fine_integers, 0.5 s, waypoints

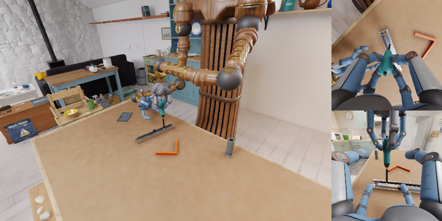R 499 -197 160, 9 100 0, 71 -6 -71, 145, tips 0 -85 179, 80 0 179, 0 79 179, -80 0 179. L 509 -91 225, -4 -9 -100, -19 98 -8, 29, tips 0 24 177, 24 -2 179, -1 -25 179, -24 1 176. Base. Camera 1161 658 737, -59 -65 -49, -71 70 -7
49902,-19671,15972,-15142,-5509,-6850,14487,0,-8497,17891,8016,7,17905,46,7950,17898,-7979,-2,17904,50873,-9053,22511,2878,-30777,1320,2887,0,2367,17748,2403,-154,17908,-64,-2479,17916,-2403,79,17555,0,0,0

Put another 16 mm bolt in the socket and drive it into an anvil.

50144,-17026,15981,-15135,-5521,-6844,11234,0,-6870,17891,5867,7,17905,46,6143,17898,-6187,-2,17903,50867,-9069,22606,2878,-30780,1323,1395,-100,-628,15839,-1694,-237,15008,-265,1750,14906,1893,9,14153,2,2,2
